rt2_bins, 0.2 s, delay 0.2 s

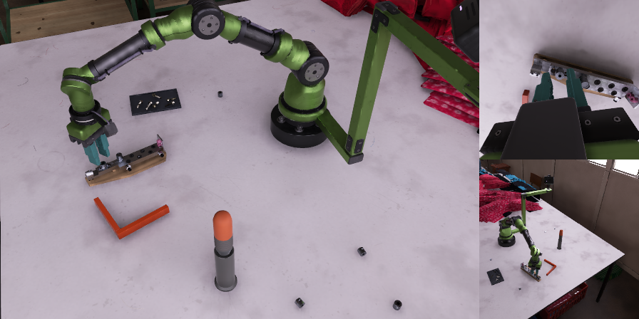R 552 -21 66, 0 0 -100, -77 -64 0, 24. Camera 510 875 858, -25 -67 -70, -93 35 -1

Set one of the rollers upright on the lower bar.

0 129 127 123 128 128 128 189
